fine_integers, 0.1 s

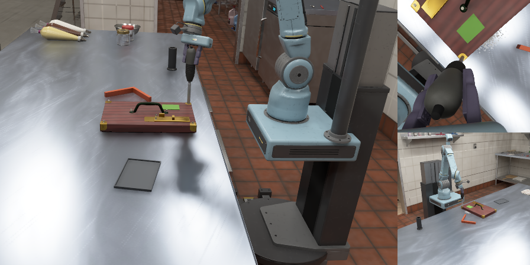R 439 -46 194, 18 30 -94, 86 -51 0, 33. Base. Camera 579 1364 586, -13 -89 -43, -99 11 7
43878,-4610,19366,-25453,-14449,-4563,3348,0,0,0

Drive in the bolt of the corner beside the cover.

43895,-4590,18971,-25473,-14491,-4556,0,0,-14,0
